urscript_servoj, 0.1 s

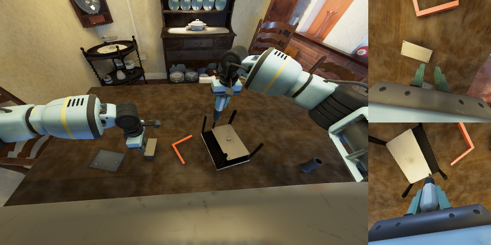R joints 100 32 -80 80 -97 95 -133, 565 -201 244, 1 0 -100, 1 100 0, 33. L joints 103 38 -105 110 81 -75 163, 429 163 134, 0 0 -100, -100 0 0, 24. Torso joints 476. Base. Camera 142 -5 632, 64 -4 -77, -6 -100 0
servoj([1.7476, 0.5631, -1.3900, 1.3973, -1.6980, 1.6546, -2.3198]) # right
rq_move(180) # right
servoj([1.7932, 0.6716, -1.8303, 1.9136, 1.4084, -1.3020, 2.8446]) # left
rq_move(199) # left
set_torso([0.476])
set_base([0.000, 0.000, 0.0000])

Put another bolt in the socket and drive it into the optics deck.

servoj([1.7480, 0.5636, -1.3893, 1.4036, -1.6982, 1.6554, -2.3143]) # right
rq_move(203) # right
